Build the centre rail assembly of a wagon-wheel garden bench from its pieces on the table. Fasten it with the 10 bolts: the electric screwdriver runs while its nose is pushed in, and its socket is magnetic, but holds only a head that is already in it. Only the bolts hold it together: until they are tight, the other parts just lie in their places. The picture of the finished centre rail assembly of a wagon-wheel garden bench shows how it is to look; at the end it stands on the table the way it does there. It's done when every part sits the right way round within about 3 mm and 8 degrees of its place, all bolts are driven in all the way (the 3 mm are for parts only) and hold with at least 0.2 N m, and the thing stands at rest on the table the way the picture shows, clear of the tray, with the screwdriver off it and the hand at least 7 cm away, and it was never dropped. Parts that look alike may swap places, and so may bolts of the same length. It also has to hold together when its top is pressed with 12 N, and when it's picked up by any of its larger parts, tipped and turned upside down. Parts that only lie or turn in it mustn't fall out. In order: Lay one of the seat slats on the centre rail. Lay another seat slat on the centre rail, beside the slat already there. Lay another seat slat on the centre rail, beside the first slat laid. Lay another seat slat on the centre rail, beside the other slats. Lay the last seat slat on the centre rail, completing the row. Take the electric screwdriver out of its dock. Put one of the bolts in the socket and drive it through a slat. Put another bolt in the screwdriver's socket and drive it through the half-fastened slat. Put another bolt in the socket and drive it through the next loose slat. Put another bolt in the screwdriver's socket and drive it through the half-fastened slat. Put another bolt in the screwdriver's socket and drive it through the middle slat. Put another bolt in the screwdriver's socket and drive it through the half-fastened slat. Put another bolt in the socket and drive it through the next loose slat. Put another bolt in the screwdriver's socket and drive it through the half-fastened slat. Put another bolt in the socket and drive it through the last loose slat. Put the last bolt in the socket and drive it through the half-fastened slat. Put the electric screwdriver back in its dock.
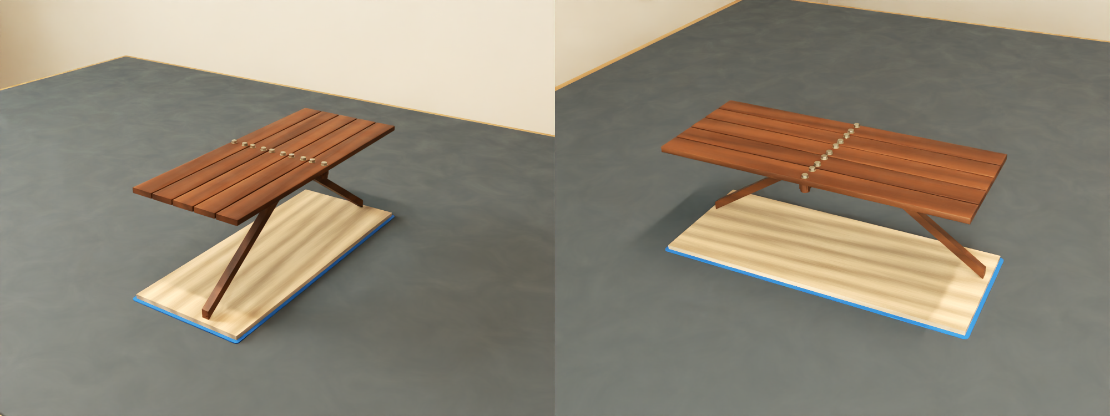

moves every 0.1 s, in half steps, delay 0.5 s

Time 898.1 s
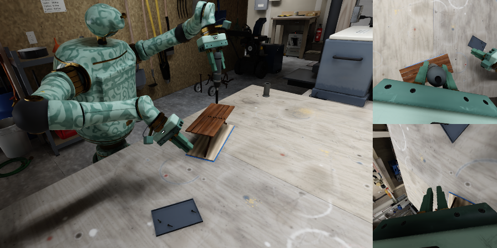C529 R498619409567574490430567523010e405559374 L531565467522591465416500446031e497538550

R475532436530558514500e498498500
R475536434530558512500
R478536433528558511500
R475538434528560513500
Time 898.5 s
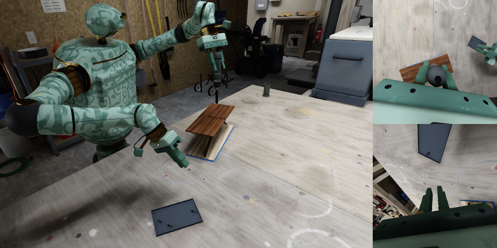C529 R494625394554582484444550566013e401561373 L531565467522591465416500446031e497538550

R475536436528560513500
R477536439526556511500
R478538441523552510500
R484530452517542509500
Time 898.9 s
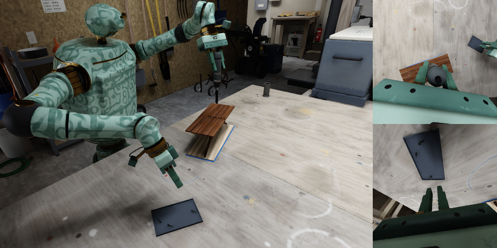C529 R489633380539590484475527593013e400561372 L531565467522591465416500446031e497538550

R492520468511528506500
R497510485506514503500
R497502495
hold
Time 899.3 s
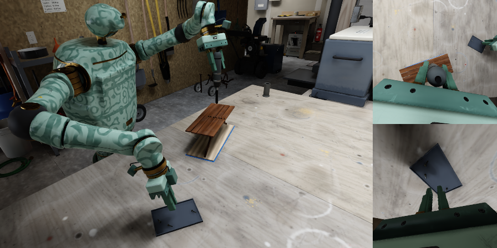C529 R484641366525596490516507599013e401564373 L531565467522591465416500446031e497538550

hold
hold
hold
hold
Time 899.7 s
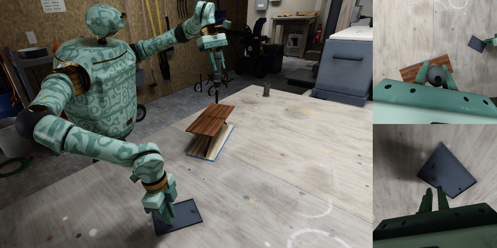C529 R483645360519598493533500594013e404566373 L531565467522591465416500446031e497538550

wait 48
R498500500500502498503
R500506500498500491500e491498496
R502514502495496483493
R504520503493494480500
R503522505493494480500
R501524504495496485500
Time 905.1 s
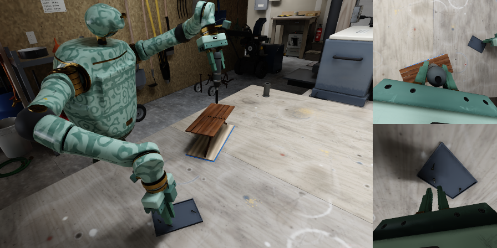C529 R483645360520598493533500594015e404565373 L531565467522591465416500446031e497538550

R500520502498498491500
R498514500
hold
hold
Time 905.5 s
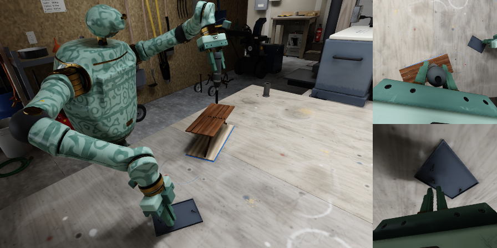C529 R484649361531595490530500595009e401566373 L531565467522591465416500446031e497538550

hold
hold
hold
hold
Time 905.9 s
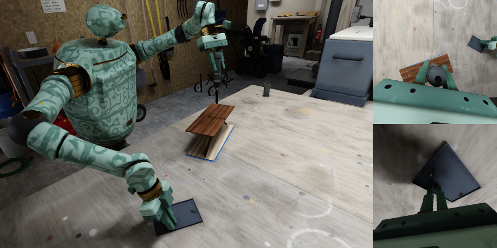C529 R484653361536593489529500596009e399568372 L531565467522591465416500446031e497538550

hold
hold
R500500502
R500504502
R500506500
R500498500
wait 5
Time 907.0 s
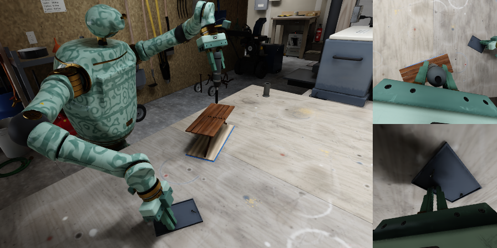C529 R484653361536593488529501596009e400569372 L531565467522591465416500446031e497538550

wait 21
R500498500500500500503
R500498500500500500503
R500498500500500500497
hold
hold
hold
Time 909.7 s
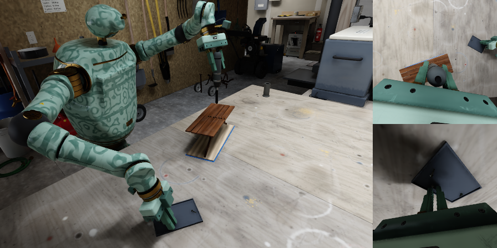C529 R484653361536593489529500596009e400569372 L531565467522591465416500446031e497538550

R496498501500500502500
R491498504503500507500
R487498506504500513500
R487500506505500517500
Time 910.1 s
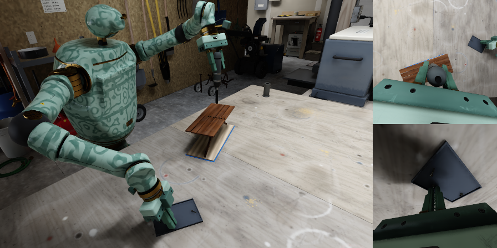C529 R484653361536593489529500596004e400569372 L531565467522591465416500446031e497538550

R487502506506500521500
R485502503508500524500
R489500502508500524500
R494500501506500521500
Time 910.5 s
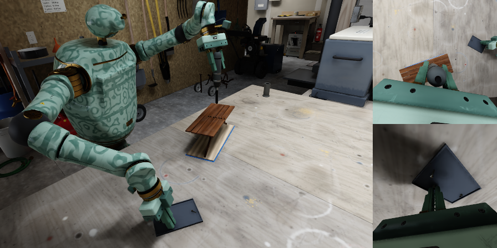C529 R483653361532594490529500596004e400568372 L531565467522591465416500446031e497538550

R498500502506500521500
R500502502506500521500
R500500502503500515500
R500500502501500508500
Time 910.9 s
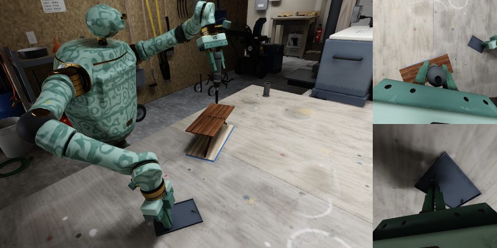C529 R480653362517598495529500596004e404568373 L531565467522591465416500446031e497538550

hold
R498498500500500500500
hold
hold
